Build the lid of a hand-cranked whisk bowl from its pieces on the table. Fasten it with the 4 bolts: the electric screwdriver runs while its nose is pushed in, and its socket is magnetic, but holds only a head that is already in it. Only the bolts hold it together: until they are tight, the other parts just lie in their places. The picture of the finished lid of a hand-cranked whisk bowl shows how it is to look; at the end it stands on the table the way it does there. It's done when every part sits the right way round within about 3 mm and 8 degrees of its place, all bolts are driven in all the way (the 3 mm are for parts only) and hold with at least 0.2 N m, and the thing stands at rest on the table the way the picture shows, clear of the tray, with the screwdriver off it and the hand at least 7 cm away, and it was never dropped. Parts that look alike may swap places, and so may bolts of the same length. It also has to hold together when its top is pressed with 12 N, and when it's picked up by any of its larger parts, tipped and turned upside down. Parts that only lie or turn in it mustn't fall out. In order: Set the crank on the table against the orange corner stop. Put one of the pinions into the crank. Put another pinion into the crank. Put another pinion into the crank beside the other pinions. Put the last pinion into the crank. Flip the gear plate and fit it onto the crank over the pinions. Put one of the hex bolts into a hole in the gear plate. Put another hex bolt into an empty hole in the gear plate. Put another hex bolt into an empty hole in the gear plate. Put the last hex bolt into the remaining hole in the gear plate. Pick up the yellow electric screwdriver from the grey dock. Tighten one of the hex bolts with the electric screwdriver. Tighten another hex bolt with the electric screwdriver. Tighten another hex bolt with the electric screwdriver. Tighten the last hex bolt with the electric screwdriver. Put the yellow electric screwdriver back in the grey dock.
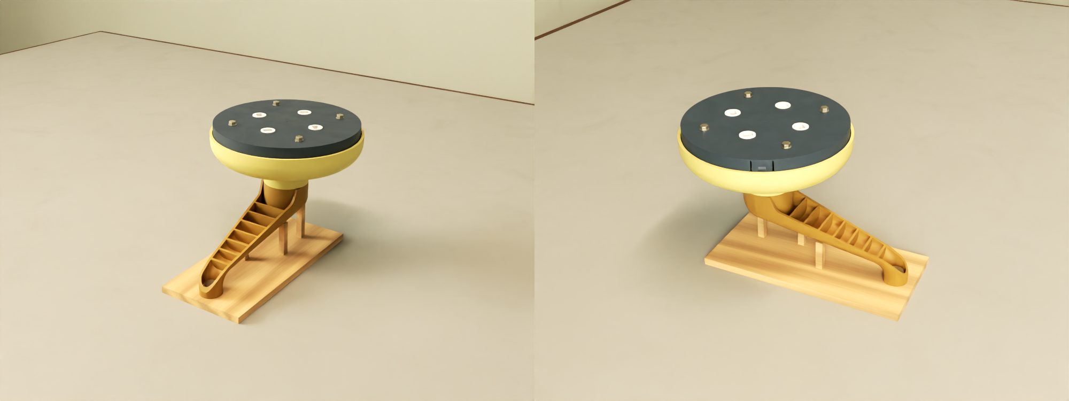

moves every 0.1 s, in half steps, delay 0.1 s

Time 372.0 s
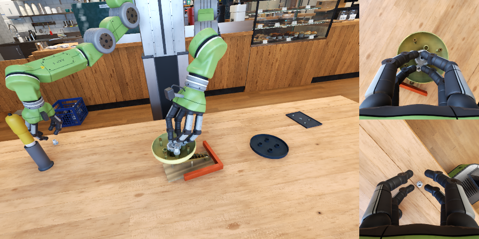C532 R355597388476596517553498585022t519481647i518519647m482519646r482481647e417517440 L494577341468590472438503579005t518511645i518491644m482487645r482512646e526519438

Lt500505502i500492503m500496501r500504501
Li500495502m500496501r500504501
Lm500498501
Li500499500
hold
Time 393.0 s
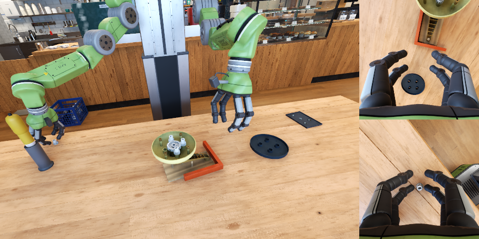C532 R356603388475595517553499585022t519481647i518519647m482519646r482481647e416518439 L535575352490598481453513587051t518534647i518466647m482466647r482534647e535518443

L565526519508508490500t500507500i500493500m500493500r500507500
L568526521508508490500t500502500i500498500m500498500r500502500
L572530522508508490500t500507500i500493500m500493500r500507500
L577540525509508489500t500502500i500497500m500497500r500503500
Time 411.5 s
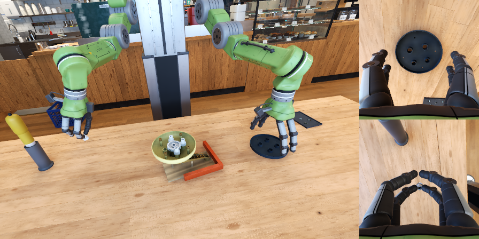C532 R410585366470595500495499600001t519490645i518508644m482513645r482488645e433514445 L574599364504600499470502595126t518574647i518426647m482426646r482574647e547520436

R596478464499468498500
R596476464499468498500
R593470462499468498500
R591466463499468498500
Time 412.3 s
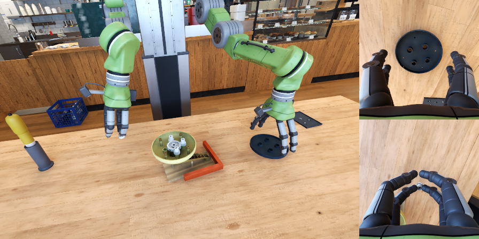C532 R452572349473595486450498587001t519490645i518508644m482513645r482488645e444508433 L574599364504600499470502595126t518574647i518426647m482426646r482574647e547520436

R594484464499468498500
R594492464499468498500
R593498462498468499500
R576506469498472499500
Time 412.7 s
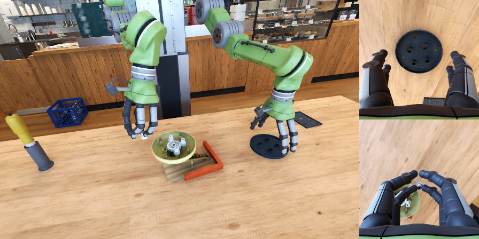C532 R473570341477595481431498572001t519490645i518508644m482513645r482488645e453505424 L574599364504600499470502595126t518574647i518426647m482426646r482574647e547520436

R545516484499482498500
R519518495 L499498502
R502510499
hold
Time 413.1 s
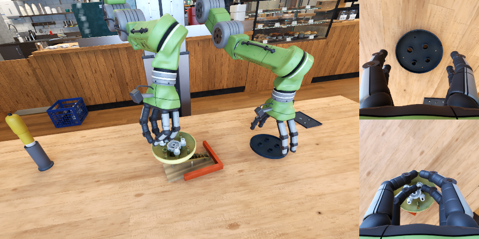C532 R483573337480595478423498564001t519490645i518508644m482513645r482488645e456505421 L574599364504600499470502595126t518574647i518426647m482426646r482574647e547520436

hold
hold
hold
hold
hold
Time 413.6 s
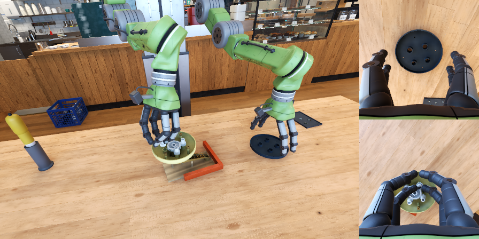C532 R482573337480595478423499564001t519490645i518508644m482513645r482488645e456505421 L574599364504600499470502595126t518574647i518426647m482426646r482574647e547520436

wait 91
R499500502
R499504502
R497506505499498498500
R497506505
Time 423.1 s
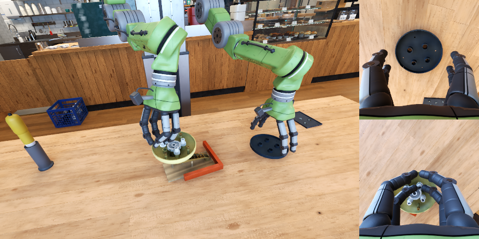C532 R482574337480596478423499564001t519490645i518508644m482513645r482488645e456505421 L574599364504600499470502595126t518574647i518426647m482426646r482574647e547520436

R497510505499500498500
R499512502
R499512502
R500510500
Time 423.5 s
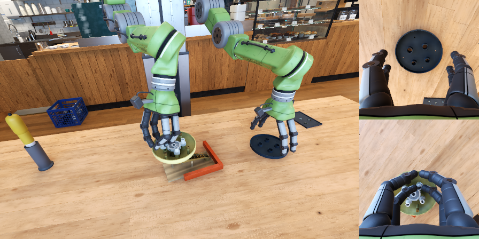C532 R482576337481596478423500564001t519490645i518508644m482513645r482488645e455507422 L574599364504600499470502595126t518574647i518426647m482426646r482574647e547520436

R499508502
R499502502
hold
hold
hold
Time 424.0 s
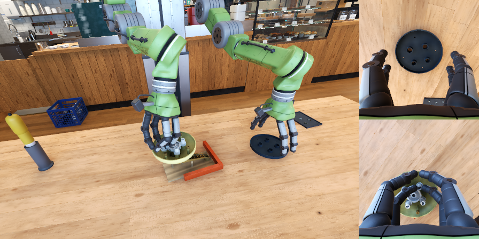C532 R482578337481596478423500564001t519490645i518508644m482513645r482488645e456507421 L574599364504600499470502595126t518574647i518426647m482426646r482574647e547520436

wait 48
R499498504
R501500504
R501500504
hold
hold
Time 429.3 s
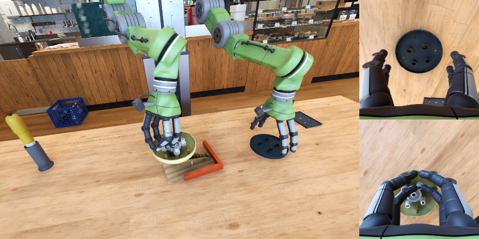C532 R483578338481596478423500564001t519490645i518508644m482513645r482488645e456507422 L574599364504600499470502595126t518574647i518426647m482426646r482574647e547520436

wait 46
Rm500496499r500504499
Rt500497501i500503502m500499500r500501500
Rt500495501i500507502m500502501r500497501
Rt500494501i500508502m500504501r500495501
Rt500496501
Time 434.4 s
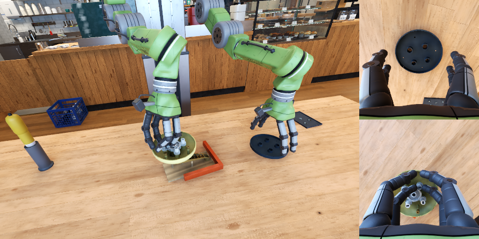C532 R483578338481596478423500564009t519487646i518512645m482514646r482487646e456507422 L574599364504600499470502595126t518574647i518426647m482426646r482574647e547520436

hold
hold
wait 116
L499502502
L499508502
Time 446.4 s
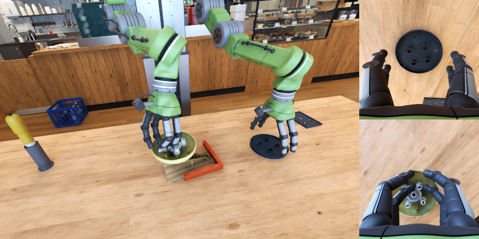C532 R483578338481596478423500564016t519484646i518516646m482517646r482483646e456507422 L574600364504600499470502595126t518574647i518426647m482426646r482574647e547520436

L499516502
L501524502500498500500
L501528502
L500524500
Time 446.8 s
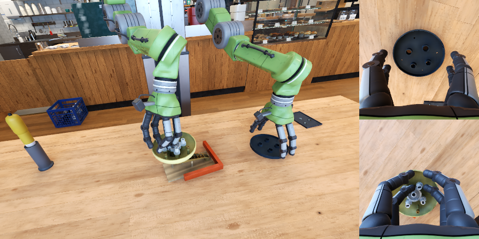C532 R483578338481596478423500564016t519484646i518516646m482517646r482483646e456507422 L574604364504600500469501595126t518574647i518426647m482426646r482574647e547520436

L498520501
L499516502
L497510505
hold
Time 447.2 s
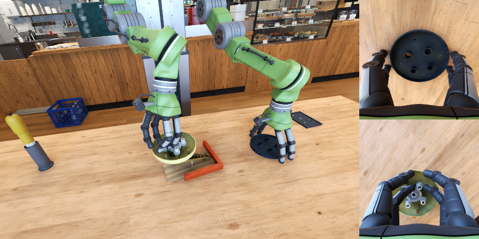C532 R483578338481596478423500564016t519484646i518516646m482517646r482483646e456507422 L574608364504600499469502595126t518574647i518426646m482426646r482574647e548521435

hold
R501500502 L499502502
Lt500500499
hold
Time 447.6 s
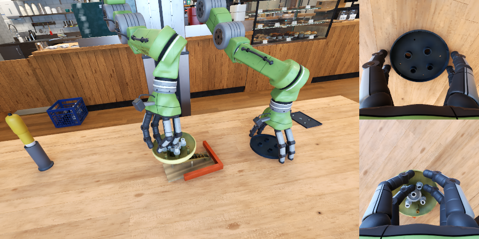C532 R483578338481596478423500564016t519484646i518516646m482517646r482483646e456507422 L574608364504600499469502595126t518574647i518426646m482426646r482574646e548521434

hold
Lm500501501
Lt500500501
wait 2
Lt500499500
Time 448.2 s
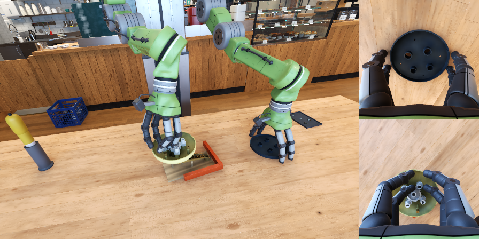C532 R483578338481596478423500564016t519484646i518516646m482517646r482483646e456507422 L574608364504600499469502595126t518574646i518426646m482426647r482574646e548521435

Li500501500m500501500
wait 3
Li500501501
hold
Lt500496500i500504500m500504500r500497500
Lt500491500i500510500m500509500r500491500
Lt500487500i500512500m500513500r500488500
Lt500489500i500513500m500513500r500488500
Lt500494502i500505502m500505502r500497502
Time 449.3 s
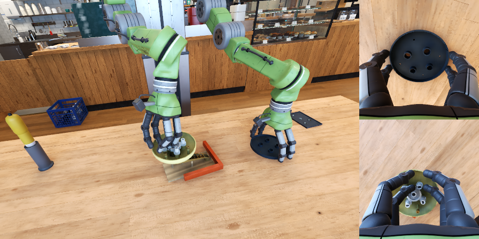C532 R483578338481596478423500564016t519484646i518516646m482517646r482483646e456507422 L574608363504600499469502595119t518567646i518432646m482432646r482567646e548521434

Lt500493504i500517505m500516505r500486504
Lt500486504i500527505m500527505r500475504
L497504505500500500500t500483503i500532504m500531504r500470503
Lt500482503i500530503r500471503
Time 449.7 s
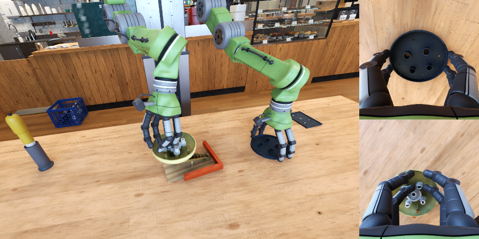C532 R483578338481596478423500564016t519484646i518516646m482517646r482483646e456507422 L574608363504600499469503595116t519566648i518434647m482434647r482565647e548521434

hold
hold
hold
hold
hold
hold
hold
hold
hold
hold
hold
hold
hold
hold
Lt499483502r500470503
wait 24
Lm501529503r501470503
Lm501529503r501470503
Lm501529503r501470503
Lm501529503r501470503
Lm501529503r501470503
Lm501529503r501470503
Lm501529503r501470503
Lm501529503r501470503
Lm501529503r501470503
Lm501529503r501470503
Lm501529503r501470503
Li501530503m501529503
Li501530503m501529503r501469503
Li501530503m501529503r501469503
Li501529503m501529503r501469503
Li501530503m501529503r501469503
Li501530503m501529503r501469503
Lt499484503i501530503m501529503r501469503
Li501530503m501529503r501469503
Li501530503m501529503r501469503
Li501529503m501529503r501469503
Li501529503m501529503r501469503
Li501529503m501529503r501469503
Li501529503m501529503r501469503
Li501529503m501529503r501469503
Li501529503m501529503r501469503
Li501529503m501529503r501469503
Li501529503m501529503r501469503
Li501529503m501529503r501469503
Li501529503m501529503r501469503
Li501529503m501529503r501469503
Li501529503m501529503r501469503
Li501529503m501529503r501469503
Li501529503m501529503r501469503
Li501529503m501529503r501469503
Li501529503m501529503r501469503
Li501529503m501529503r501469503
Li501529503m501529503r501469503
Li501529503m501529503r501469503
Li501529503m501529503r501469503
Li501529503m501529503r501469503
Li501529503m501529503r501469503
Li501529503m501529503r501469503
Li501529503m501529503r501469503
Li501530503m501529503r501469503
Li501530503m501529503r501469503
Li501529503m501529503r501469503
Li501529503m501529503r501468503
Li501529503m501529503r501468503
Li501530503m501529503r501468503
Li501530503m501529503r501468503
Li501530503m501529503r501468503
Li501530503m501529503r501468503
Li501530503m501529503r501468503
Li501530503m501529503r501468503
Li501530503m501529503r501468503
Li501530503m501529503r501468503
Li501530503m501529503r501468503
Li501530503m501529503r501468503
Li501530503m501529503r501468503
Li501530503m501529503r501468503
Li501530503m501529503r501468503
Lt500485502i501530503m501529503r501468503
Li501530503m501529503r501468503
Li501530503m501529503r501468503
Li501530503m501529503r501468503
Li501530503m501529503r501468503
R498498501 L497504505i501530503m501529503r501468503
R498494501 L497500505i501530503m501529503r501468503
R499488502 L497492505i501530503m501529503r501468503
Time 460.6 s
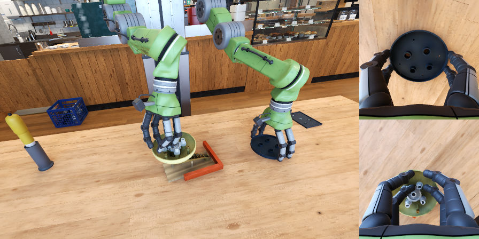C532 R483578338481596478423500564016t519484646i518516646m482517646r482483646e456507422 L574608363504600499469502595116t519566647i518434647m482434647r482565647e548521434

R499484502 L497482505i501530503m501529503r501468503
R499480502 L499468502i501530503m501529503r501468503
R499462502 L497446503i501530503m501529503r501468503
R499446502 L495426504498500501500i501529503m501529503r501468503e495496512
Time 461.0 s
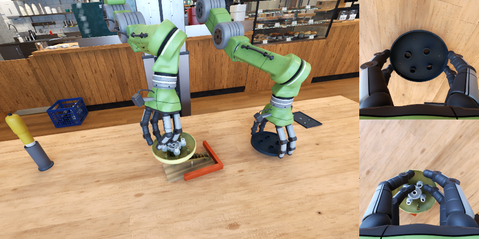C532 R483573338481596478423500564016t519484646i518516646m482517646r482483646e455506422 L574601364504600499469502595115t519566647i518434647m482434647r482565647e547520437

R499444502 L485418506489502507500i501529503m501529503r501468503
R496454501t500499500i500501500m500501500r500499500 L474422511478504516500i501529503m501529503r501468503
R490474494497502503500 L461432515468508525500i501529503m501529503r501468503
R480494487489504505500t500497500i500503500m500502500r500498500 L450440516459510532500i501529503m501529503r501468503
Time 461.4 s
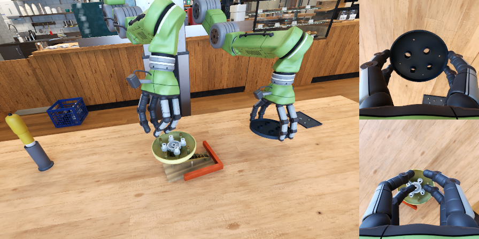C532 R483563338481596477423500564017t519483646i518516646m482517646r482483646e455503422 L570586365496599487470512595115t519566647i518434647m482434647r482565647e545521444

R465506472477504508500t500497500i500503500m500503500r500497500e491512511 L447444517456510535500i501529503m501529503r501468503
R452508459466506513500 L447446517454510535500t499485502i501529503m501529503r501468503
R440502446452506515500t500495500i500505500m500505500r500495500 L446446515454512537500i501529503m501529503r501468503
R437496436442504516500t500498500i500503500m500503500r500497500 L444446515457512541500i501529503m501529503r501468503
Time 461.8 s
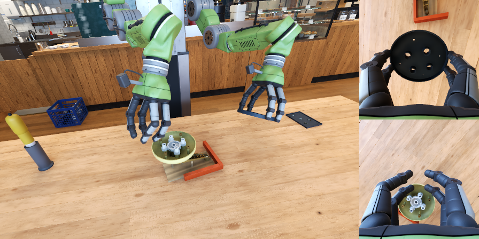C532 R472564327471585456426509566024t519479646i518520646m482520646r482480646e452507426 L555571367467583454472538588116t519566647i518434647m482435647r482565647e540525463

R447482436437500511500t500493500i500507500m500507500r500493500 L444446513458512543500i501529503m501529503r501468503
R461470440435494505500t500498500i500503500m500503500r500498500 L444450513458512543500i501529503m501529503r501468503
R479460448436486501500t500493500i500507500m500507500r500493500 L446450515460512544500i501529503m501529503r501468503
R500454454439478496500t500498500i500503500m500502500r500498500 L448450514461512546500i501529503m501529503r501468503
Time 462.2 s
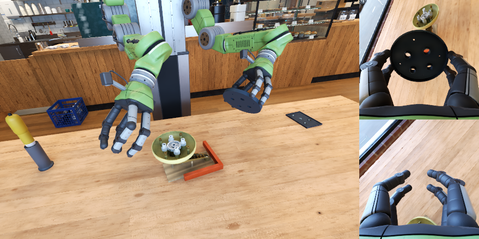C532 R464556312470556423423534554035t519474647i518526646m482526647r482474647e447517433 L542558369442552437464553577115t519566647i518434647m482435647r482565647e536526471

R520450466443470489500t500493500i500507500m500507500r500493500 L448448514463514545500i501529503m501529503r501467503
R535452478448464483500t500498500i500502500m500502500r500498500 L445450513463514547500i501529503m501529503r501467503
R552456492454458477500t500493500i500507500m500507500r500493500 L445450513464514549500i501529503m501529503r501467503
R563460504462454473500t500498500i500502500m500502500r500497500 L444452513466514549500i501529503m501529503r501467503
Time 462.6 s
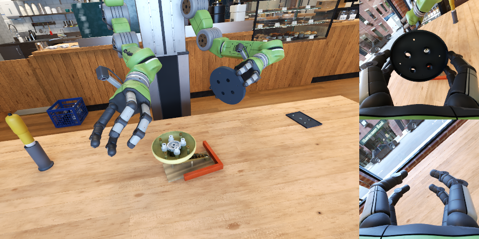C532 R471546306492528404419554522045t519469647i518530646m482530647r482470647e444523439 L532546372426517435454558567115t519566647i518434647m482435647r482565647e535528473

R570468514472450472500t500493500i500507500m500507500r500493500 L446454508471512545500i501529503m501529503r501467503
R572474522479446470500t500498500i500502500m500502500r500498500 L447458504474512540500i501529503m501529503r501467503
R566478530486448471500t500493500i500507500m500507500r500493500 L454468498482508526500i501529503m501529503r501467503
R559480536493450473500t500491500i500510500m500510500r500490500e494434487 L460480490491504513500i501529503m501528503r501467503
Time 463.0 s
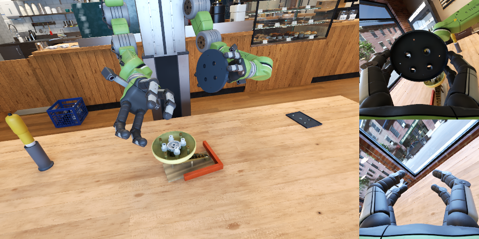C532 R489538310535506407434573480057t519463647i518536646m482536647r482464647e440522442 L520534374421479442442555560115t519566647i518434647m482435647r482565647e533530473

R557484541501448475500t500496500i500506500m500506500r500495500 L470486488496502507500i501529503m501528503r501467503e498508499
R556488547507442473500t500493500i500508500m500508500r500492500 L478492489i501529503m501528503r501467503
R552494554514440474500t500497500i500504500m500504500r500496500 L486496495i501529503m501529503r501467503
R542488557516440477500t500492500i500509500m500509500r500491500e494482471 L496494499i501529503m501529503r501467503
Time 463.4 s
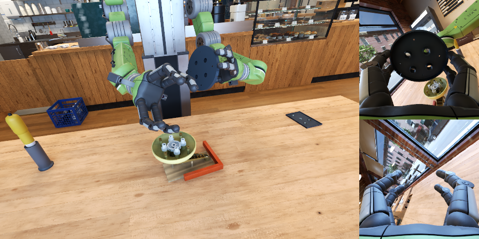C532 R501534320565500424458583463073t519455647i518544646m482544647r482456647e439513439 L515532371421475444441554560115t519566647i518434647m482435647r482565647e533531472

R530488556520442482500t500497500i500504500m500504500r500496500e492496469 Li501529503m501528503r501467503
R517486555523442485500t500492500i500508500m500508500r500492500 Li501529503m501528503r501467503
R502484553526444489500t500496500i500503500m500503500r500497500e489498459 Li501529503m501528503r501467503
R488482549528444495500t500492500i500508500m500508500r500492500 Li501529503m501528503r501467503e501492498
